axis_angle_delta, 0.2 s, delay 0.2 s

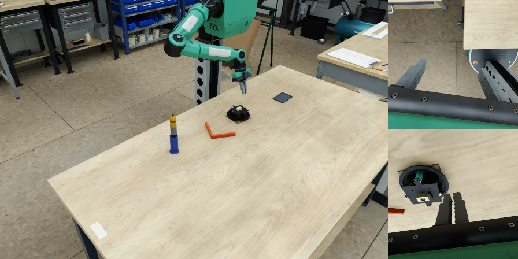R 459 -297 118, 38 -4 -93, 10 99 -1, 6. L 337 475 407, 0 0 -100, -19 -98 0, 92. Base. Camera 1387 -1555 960, -59 55 -59, 68 73 0

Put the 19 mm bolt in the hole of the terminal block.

right position: 1.6 -4.6 -0.3; rotation: -0.10 0.99 0.00 0.4; gripper: 0.4
left position: 0.0 0.0 0.0
base: 0.0 0.0 0.0
